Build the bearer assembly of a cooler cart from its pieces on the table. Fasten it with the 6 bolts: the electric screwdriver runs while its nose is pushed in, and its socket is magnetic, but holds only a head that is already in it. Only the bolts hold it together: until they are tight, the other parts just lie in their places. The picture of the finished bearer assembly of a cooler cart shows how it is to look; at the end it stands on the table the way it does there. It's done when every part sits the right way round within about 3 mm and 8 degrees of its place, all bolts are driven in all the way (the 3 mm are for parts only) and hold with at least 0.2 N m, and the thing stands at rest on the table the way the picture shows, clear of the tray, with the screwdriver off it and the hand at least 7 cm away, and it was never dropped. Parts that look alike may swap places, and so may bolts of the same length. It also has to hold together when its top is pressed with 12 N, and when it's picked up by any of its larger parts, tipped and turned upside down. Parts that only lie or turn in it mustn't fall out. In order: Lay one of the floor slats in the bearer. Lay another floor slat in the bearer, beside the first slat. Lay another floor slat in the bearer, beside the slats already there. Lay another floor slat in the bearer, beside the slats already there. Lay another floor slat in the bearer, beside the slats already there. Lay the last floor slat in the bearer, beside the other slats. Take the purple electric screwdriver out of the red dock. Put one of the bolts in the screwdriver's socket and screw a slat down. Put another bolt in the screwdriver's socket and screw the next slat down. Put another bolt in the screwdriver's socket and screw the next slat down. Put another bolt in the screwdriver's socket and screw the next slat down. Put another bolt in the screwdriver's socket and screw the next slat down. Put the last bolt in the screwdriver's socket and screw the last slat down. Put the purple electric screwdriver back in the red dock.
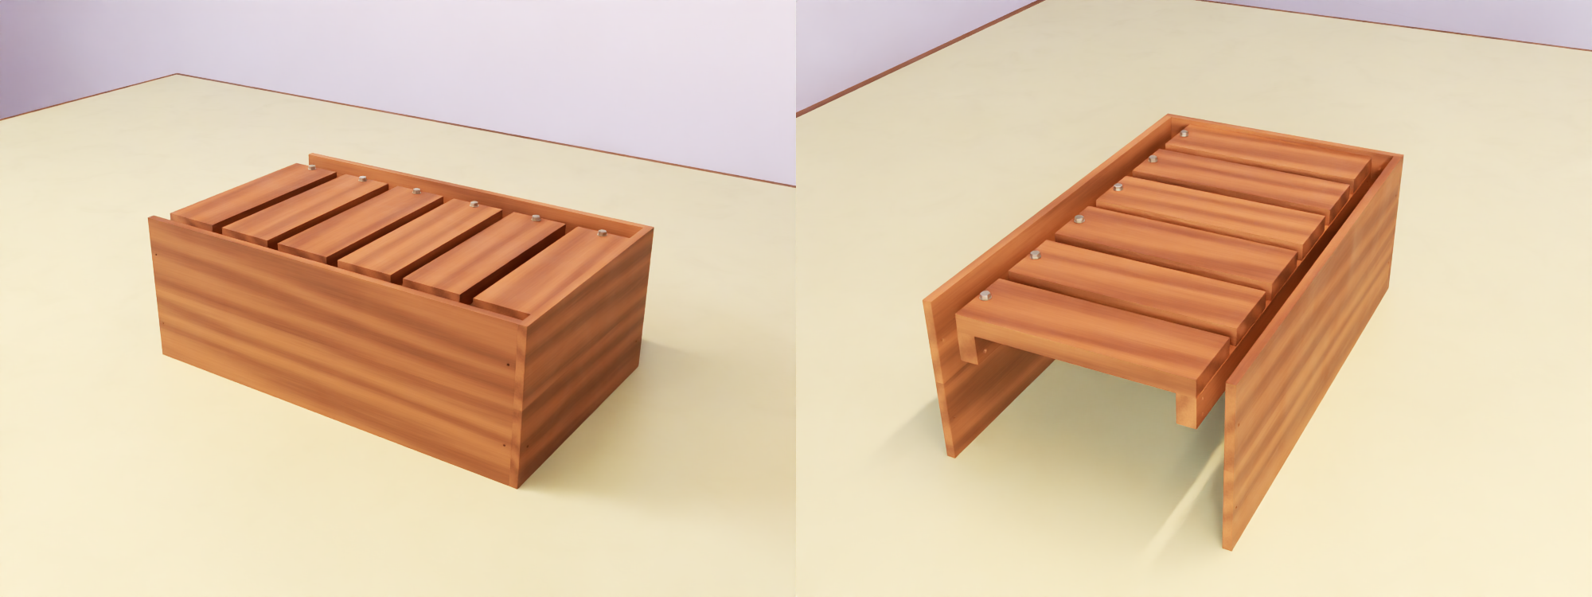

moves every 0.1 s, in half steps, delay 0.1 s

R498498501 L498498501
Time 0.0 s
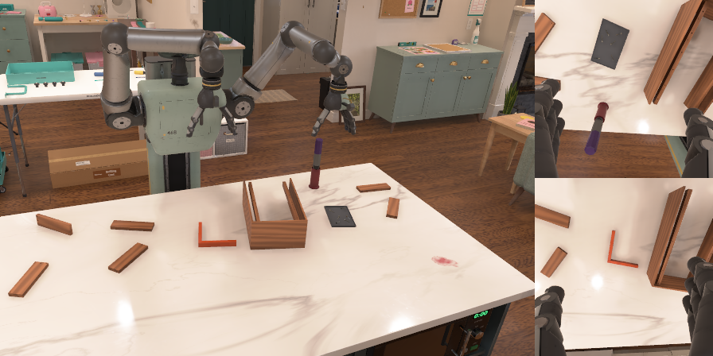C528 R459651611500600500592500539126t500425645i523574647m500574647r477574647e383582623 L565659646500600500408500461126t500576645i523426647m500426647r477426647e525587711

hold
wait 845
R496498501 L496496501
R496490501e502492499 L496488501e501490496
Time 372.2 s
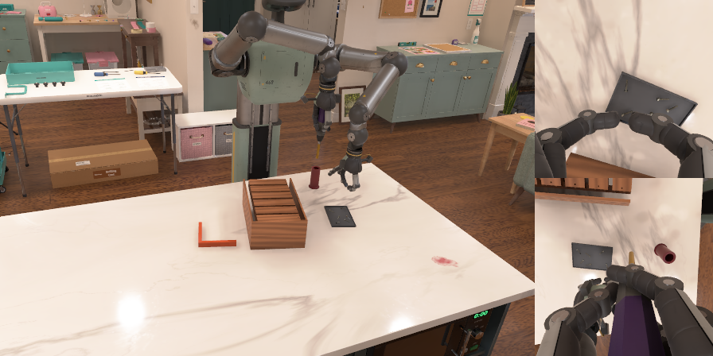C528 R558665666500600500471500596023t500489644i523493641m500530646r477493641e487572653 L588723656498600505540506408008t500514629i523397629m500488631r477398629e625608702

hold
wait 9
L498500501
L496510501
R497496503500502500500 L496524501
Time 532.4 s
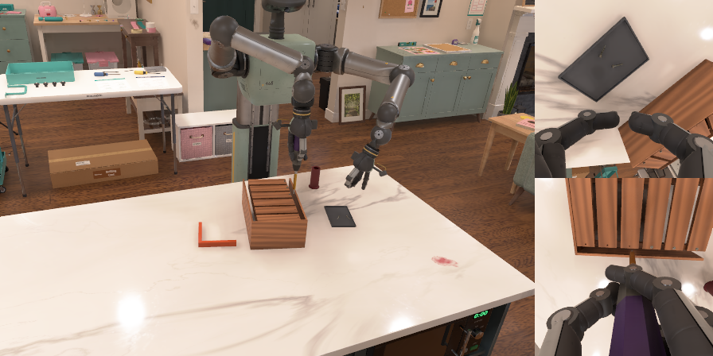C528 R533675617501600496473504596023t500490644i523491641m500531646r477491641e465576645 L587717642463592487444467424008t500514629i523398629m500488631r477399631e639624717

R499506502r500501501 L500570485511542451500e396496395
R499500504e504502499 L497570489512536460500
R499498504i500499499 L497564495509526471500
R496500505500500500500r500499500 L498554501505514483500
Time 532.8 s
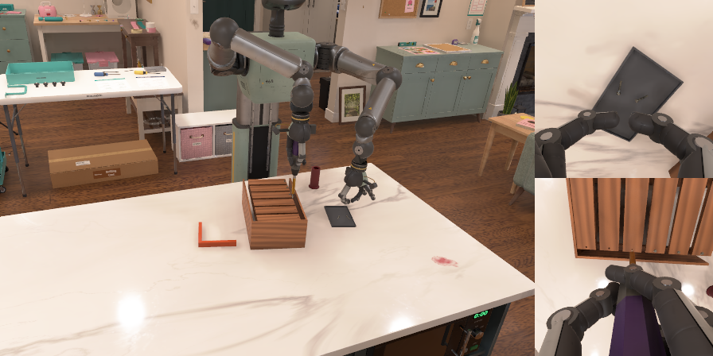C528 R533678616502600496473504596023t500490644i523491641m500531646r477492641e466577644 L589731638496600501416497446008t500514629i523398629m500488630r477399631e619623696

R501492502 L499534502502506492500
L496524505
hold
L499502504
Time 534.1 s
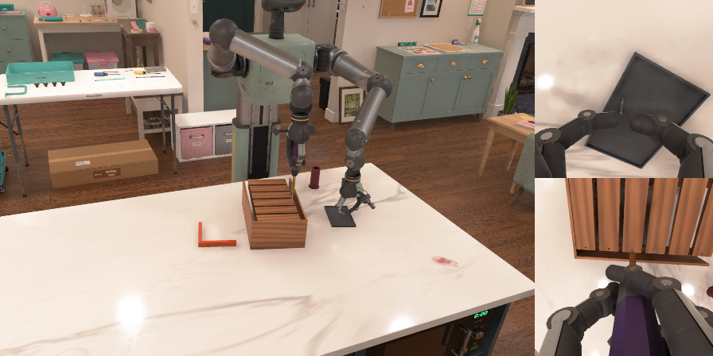C528 R532678616502600496473504596023t500490644i523491641m500530646r477491641e465578644 L589741638504600503412505452008t500514629i523398629m500488631r477399631e612629692

hold
hold
hold
hold
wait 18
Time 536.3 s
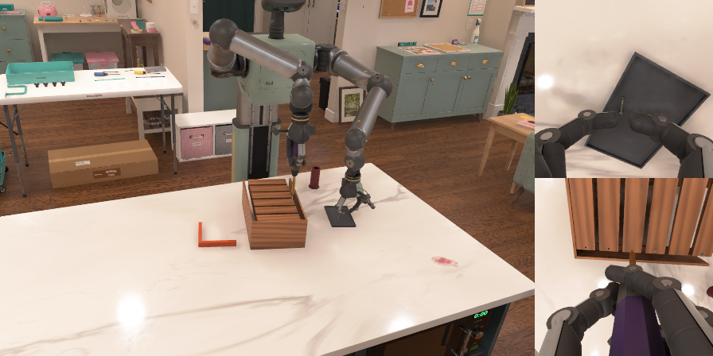C528 R532678616502600496473504596023t500490644i523491641m500530646r477491641e465578644 L589741638504600503412505452008t500514629i523398629m500488630r477399631e612629692

R499498504
R501502504
R501504504
R501506504 L499498502
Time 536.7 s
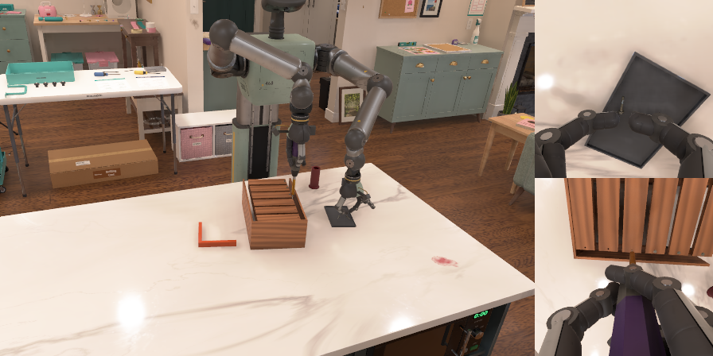C528 R532679616502600496473504596023t500490644i523491641m500530646r477491641e465578644 L589741638504600503412505452008t500514629i523398629m500488630r477399631e612629692

R499506504
R499504502
R499502502
R499502502
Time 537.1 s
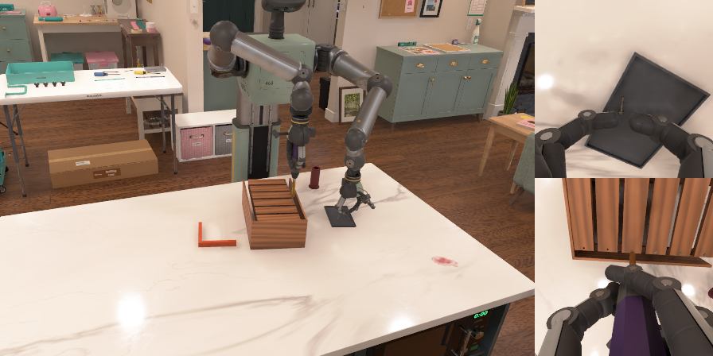C528 R533681616502600496473504596023t500490644i523491641m500530646r477491641e466579643 L589741638504600503412505452008t500514629i523398629m500488630r477399631e612629692

hold
R499500502
R499500504
hold
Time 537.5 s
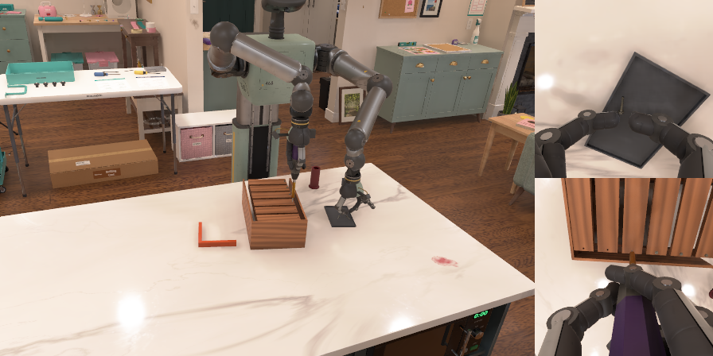C528 R533682616502600496473504596023t500490644i523491641m500530646r477491641e466580643 L589741638504600503412505452008t500514629i523398629m500488630r477399631e612629692

R497498503
R499500502
R499504502
R499504502
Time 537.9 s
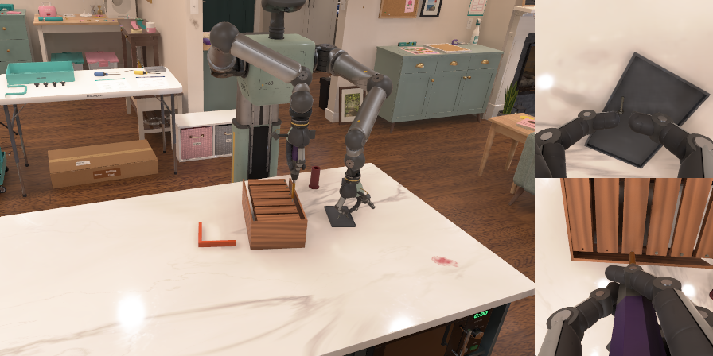C528 R533683616502600496473504596023t500490644i523491641m500530646r477491641e466580643 L589741638504600503412505452008t500514629i523398629m500488630r477399631e612629692

R499504502
R501506504
R501506504
hold
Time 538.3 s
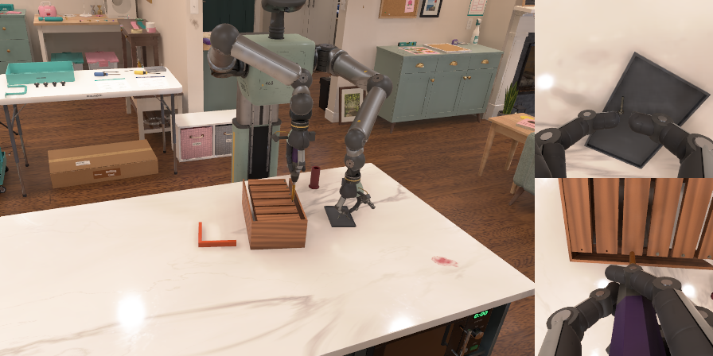C528 R533685616502600496473504596023t500490644i523491641m500530646r477491641e466581642 L589741638504600503412505452008t500514629i523398629m500488630r477399631e612629692

hold
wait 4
R499504504
R499508504
hold
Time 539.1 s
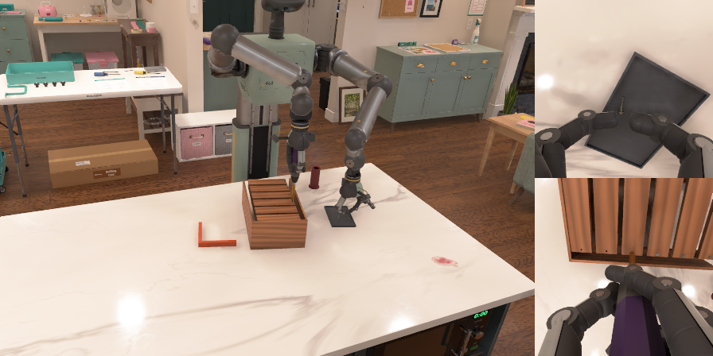C528 R533685616502600496473505596023t500490644i523491641m500530646r477491641e466582642 L589741638504600503412505452008t500514629i523398629m500488630r477399631e612629692

R498508501
Rr500501500
R499508502
R499508504
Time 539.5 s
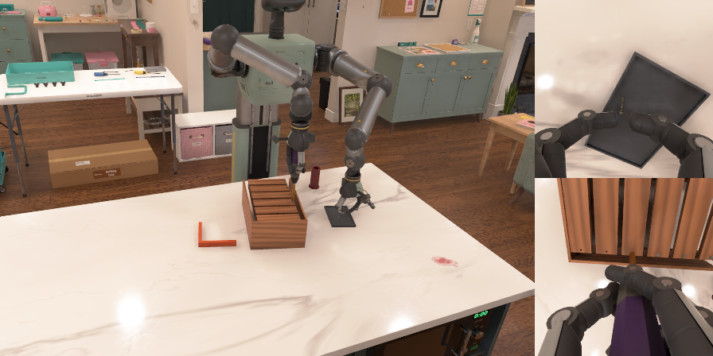C528 R533686616502600496473505596023t500490644i523491641m500531646r477491641e467582642 L589741638504600503412505452008t500514629i523398629m500488630r477399631e612629692

R499510504
hold
R497510503
hold
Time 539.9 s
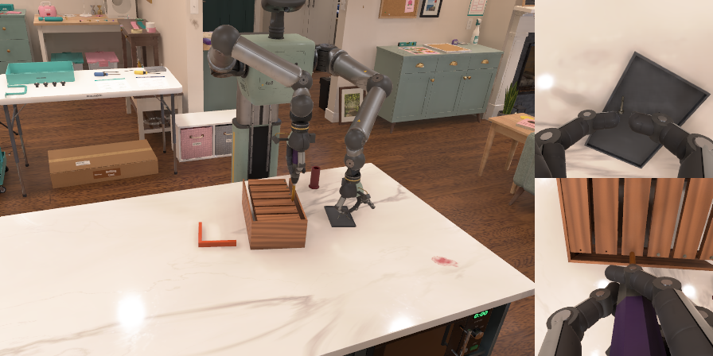C528 R533686616501600496473505596023t500490644i523491641m500531646r477491641e467583642 L589741638504600503412505452008t500514629i523398629m500488630r477399631e612629692

hold
R497510503
R497512503
hold
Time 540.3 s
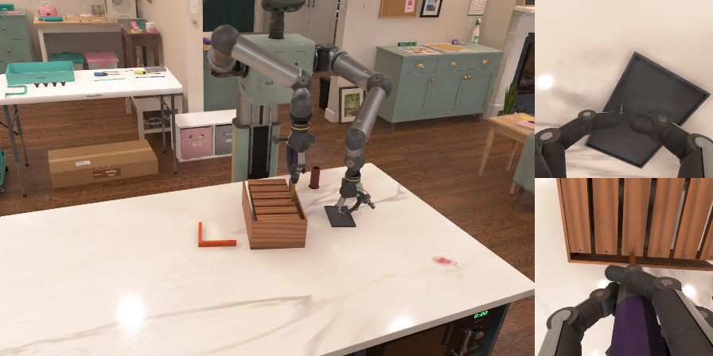C528 R533686616502600496473505596023t500490644i523491641m500531646r477491641e467583642 L589741638504600503412505452008t500514629i523398629m500488630r477399631e612629692

Rt500525486
hold
hold
hold
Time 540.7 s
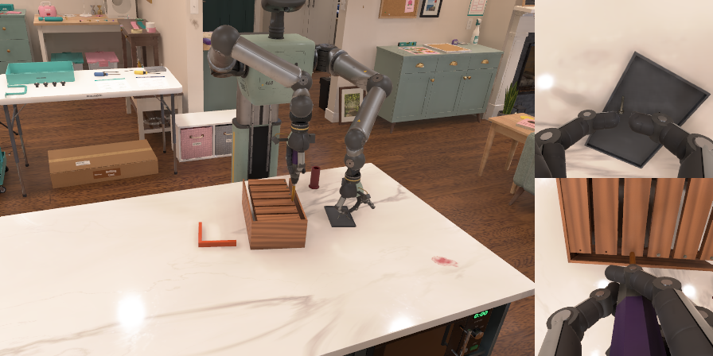C528 R533687616502600496473505596023t500490644i523491641m500531646r477491641e467583642 L589741638504600503412505452008t500514629i523398629m500488631r477399631e612629692

R499512504
hold
hold
hold
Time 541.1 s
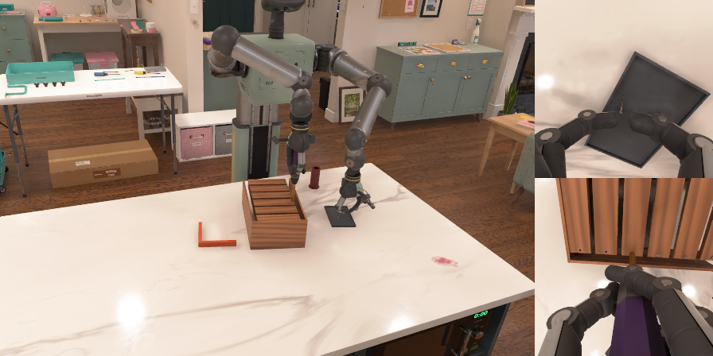C528 R533687616501600496473505596023t500490644i523491641m500531646r477491641e467583642 L589741638504600503412505452008t500514629i523398629m500488630r477399631e612629692

hold
R497512503
hold
hold
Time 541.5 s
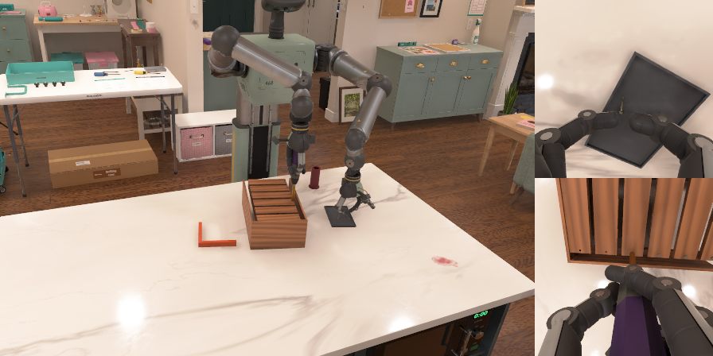C528 R533687616501600496473505596023t500490644i523491641m500531646r477491641e467583641 L589741638504600503412505452008t500514629i523398629m500488630r477399631e612629692

hold
hold
hold
R497512503
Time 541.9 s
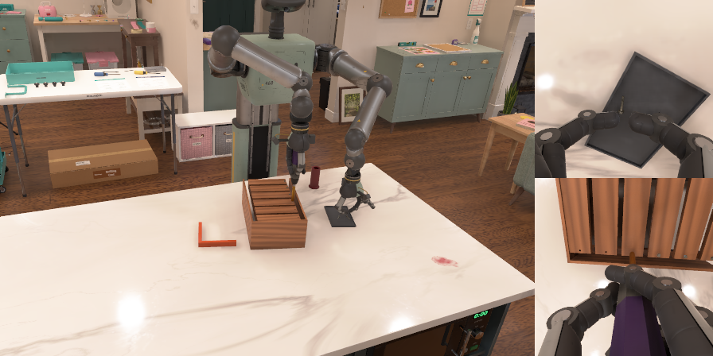C528 R533687616501600496473505596023t500490644i523491641m500531646r477491641e467583641 L589741638504600503412505452008t500514629i523398629m500488630r477399631e612629692

hold
hold
hold
hold
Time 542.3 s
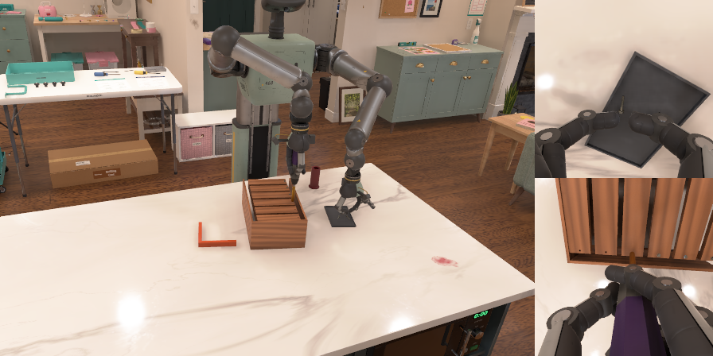C528 R533687616502600496473505596023t500490644i523491641m500531646r477491641e467583641 L589741638504600503412505452008t500514629i523398629m500488630r477399631e612629692

R497512503
hold
hold
hold
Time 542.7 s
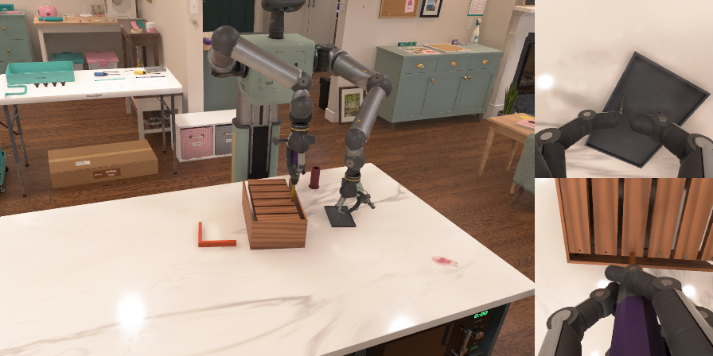C528 R533687616502600496473505596023t500490644i523491641m500531646r477491641e467583641 L589741638504600503412505452008t500514629i523398629m500488630r477399631e612629692

R497512503
hold
hold
hold
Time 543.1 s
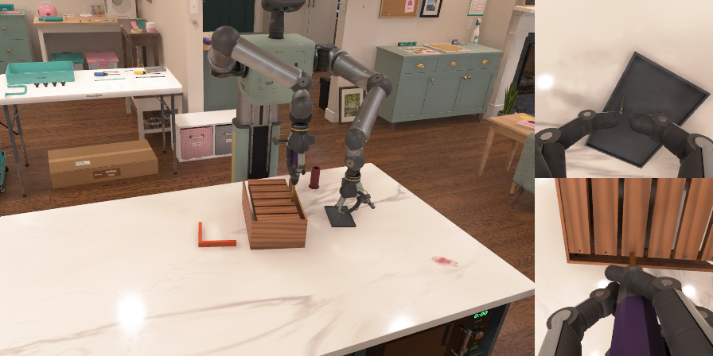C528 R533688616502600496473505596023t500490644i523491641m500531646r477491641e467583641 L589741638504600503412505452008t500514629i523398629m500488630r477399631e612629692

R497512503
hold
hold
hold
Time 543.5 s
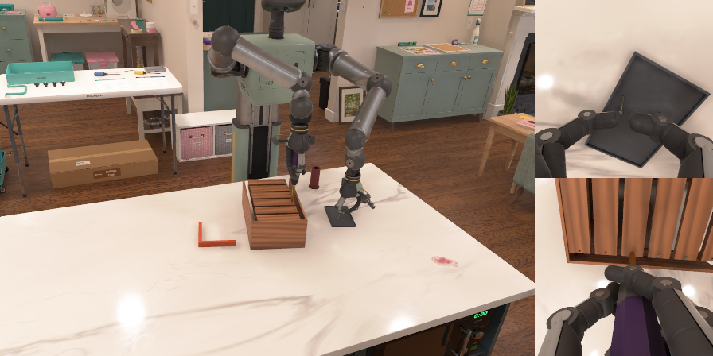C528 R533688616502600496472505596023t500490644i523491641m500531646r477492641e467583641 L589741638504600503412505452008t500514629i523398629m500488630r477399631e612629692

hold
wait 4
R499508504
R499504504
R499496504
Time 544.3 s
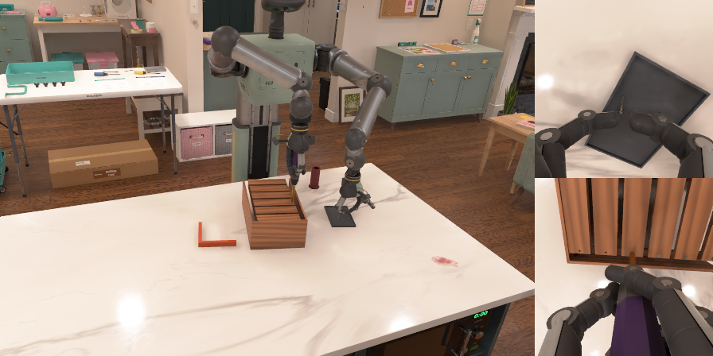C528 R533688616502600496473505596023t500490644i523491641m500531646r477492641e467583641 L589741638504600503412505452008t500514629i523398629m500488630r477399631e612629692

R499484504
R499468504
R499456504
R499458504
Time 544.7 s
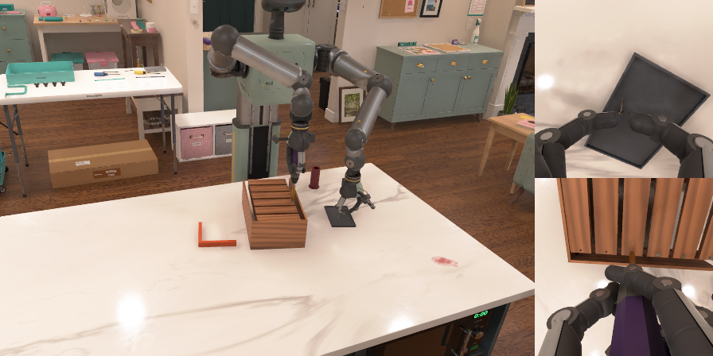C528 R533685616501600496473504596023t500490644i523491641m500531646r477492641e466582642 L589741638504600503412506452008t500514629i523398629m500488630r477399631e612629692

R499474504
R499486502
hold
Rr500500501
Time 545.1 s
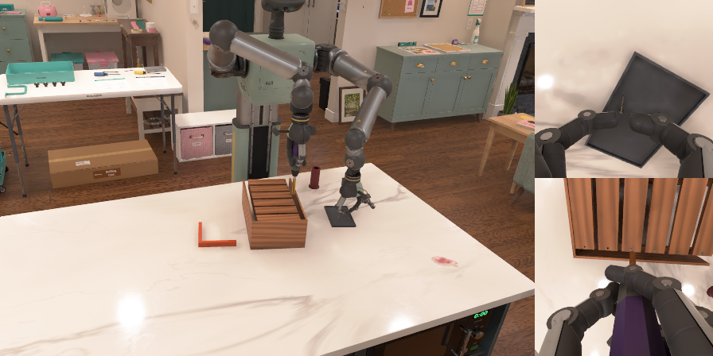C528 R533679617502600496473505596023t500490644i523491641m500531646r477492641e465579643 L589741638504600503412505452008t500514629i523398629m500488630r477399631e612629692

hold
hold
Rr500500499
Rr500499499
hold
Rt500525485
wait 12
Ri500501500
hold
hold
hold
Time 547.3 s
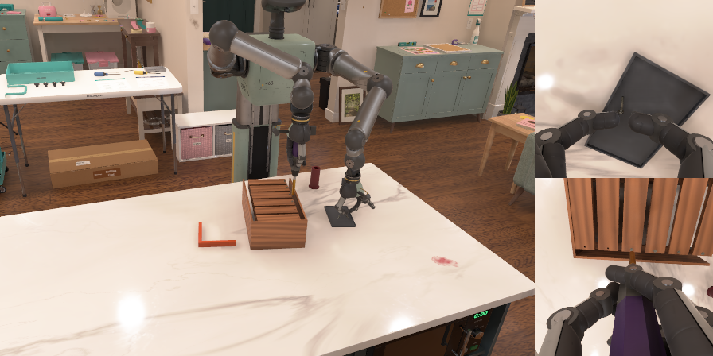C528 R533679616502600496473504596023t500490644i523491641m500531646r477491641e465579643 L589741638504600503412505452008t500514629i523398629m500488631r477399631e612629692

hold
hold
hold
hold
hold
hold
hold
Ri500500501
hold
hold
hold
Ri500499499
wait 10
L499506504
L499514504501502498500
L501524504
L499526504499504498500
L499520504
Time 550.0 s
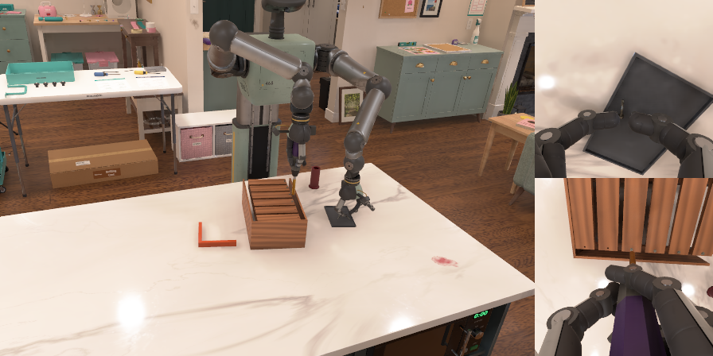C528 R533679616502600496473504596023t500490644i523491641m500531646r477491641e465579643 L589744638505600504412506453008t500514629i523398629m500488630r477399631e611631692

L501510504
L501504502
L499502504
L499504504
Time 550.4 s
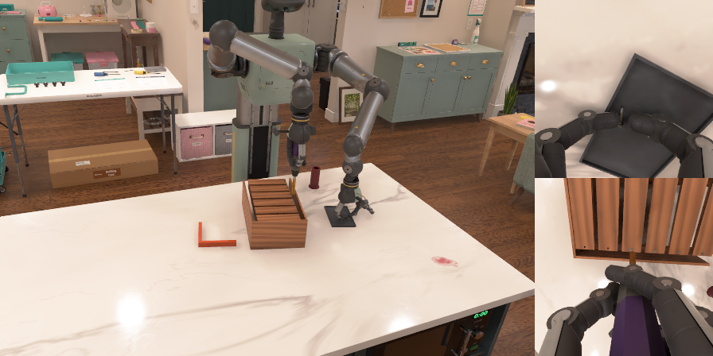C528 R533679617502600496473504596023t500490644i523491641m500531646r477491641e465579643 L589747638506600503411507454008t500514629i523398629m500488630r477399631e610632691

Lm500499501
hold
L501504504t500499500m500500501r500498498
Lt500496501m500504501
hold
Lt500496501m500504501
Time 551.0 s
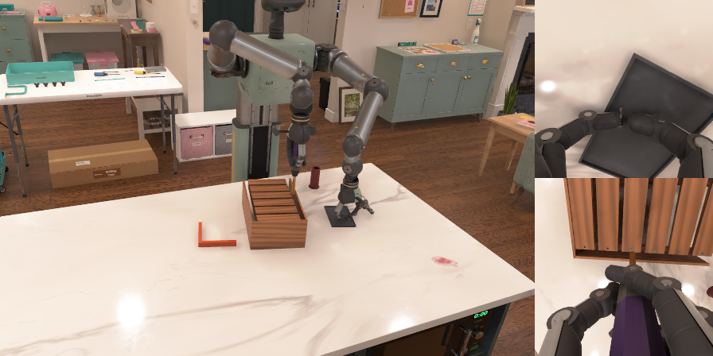C528 R533679617502600496473504596023t500490644i523491641m500531646r477491641e465579643 L589747638506600503411507454005t500512628i523398629m500490630r477399631e610633691

Lt500497501m500504501
Lt500497501
Lt500501500m500501499
Lt500500499i500502502m500504498r500499499
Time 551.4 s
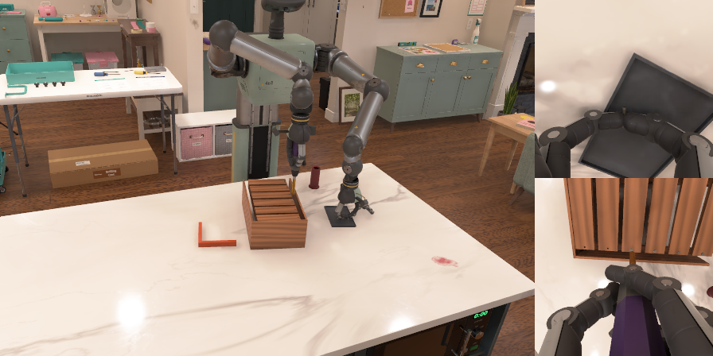C528 R533679617502600496473504596023t500490644i523491641m500531646r477491641e465579643 L589747638506600503411507454000t500508629i523398629m500493631r477400631e610633691

Lt500499499i500505504m500505497r500502501
Lt500498499i500506505r500503502
Li500506505r500503502
Li500506505m500505497r500502501
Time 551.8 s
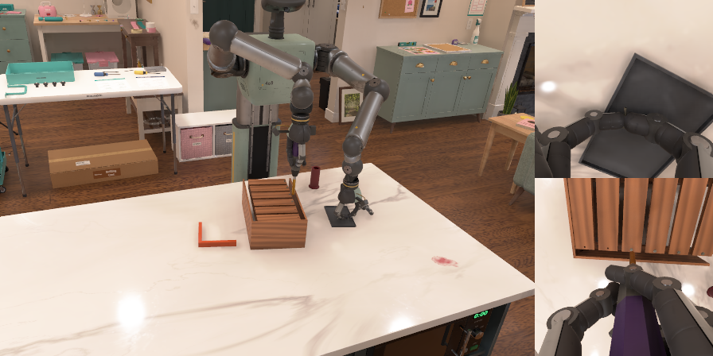C528 R533679617502600496473504596023t500490644i523491641m500531646r477491641e465579643 L589747638506600503412507454000t500509628i523402633m500494630r477404635e610633691

Lt500497499i500507505m500506497r500501501
Lt500496498i500507505m500507496r500501500
Li500507504r500501500
Li500506504r500501501
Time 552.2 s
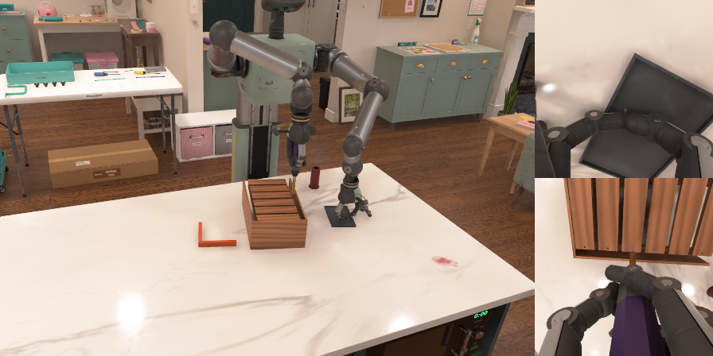C528 R533679617502600496473504596023t500490644i523491641m500531646r477491641e465579643 L589747638506600503412507454000t500509628i523409638m500494630r477409639e610633691

Li500506503r500506504
Li500506503
Li500505503r500503502
Li500507503
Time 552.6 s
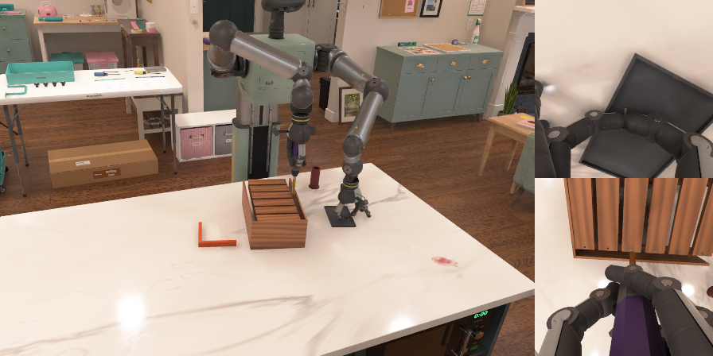C528 R533679617502600496473504596023t500490644i523491641m500531646r477491641e465579643 L589747638506600503412507454000t500509628i523413641m500494630r477412641e610633691

L497504503499500502500
Li500506503
Li500507504r500501500
Li500506503
Li500507504r500502501
Lr500505503
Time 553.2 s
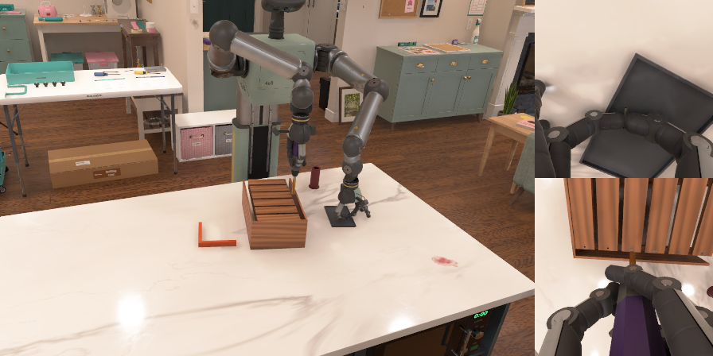C528 R533679617502600496473504596023t500490644i523491641m500531646r477491641e465579643 L589747638507600503412508454000t500509628i523415641m500494630r477412640e610633691

Lr500506503
Li500506503r500505503
hold
Lr500505503
Ri500501500 Lr500504502
R502496507 L497502503i500506503r500503502
R506494516 L497500503
R514488531 L497494503
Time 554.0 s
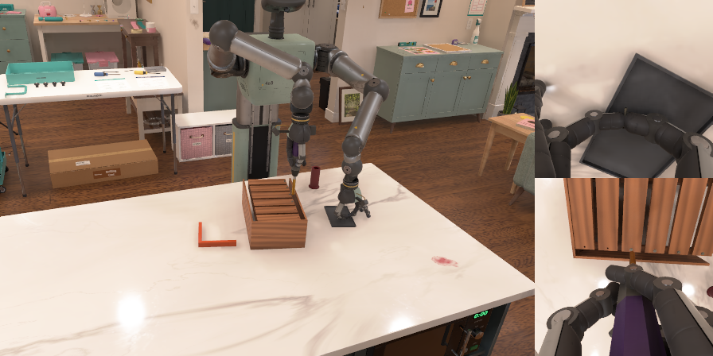C528 R533679617502600496473504596023t500490644i523492641m500531646r477491641e465579643 L589747638507600504412508454000t500509628i523415642m500494630r477414641e609633691

R525482549 L497484503i500506503r500502501
R534476569 L497468503498496506500i500506503r500501500
R538470580e529480515 L500452506494488513500
R542468588 L499440510491480522500r500501500
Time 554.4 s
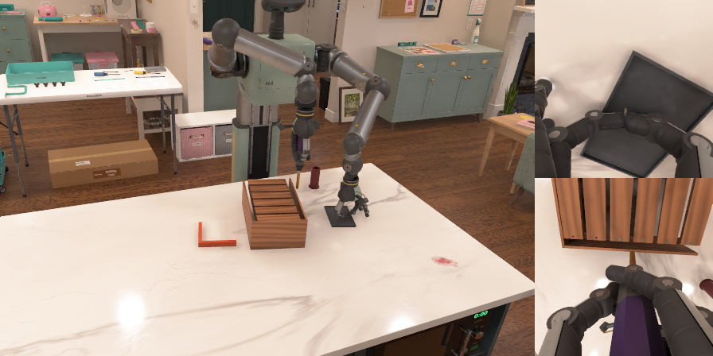C528 R538676626502600496473505596023t500490644i523492641m500531646r477491641e468577645 L589744638505600503412506453000t500509628i523420644m500495630r477416643e612630692

R545470593 L498432514490468534500r500503501
R546474595 L497430518489458545500r500504502
R546472589 L494430521491454552500r500504502
R545470587e546482526 L488432526493452557500r500504502
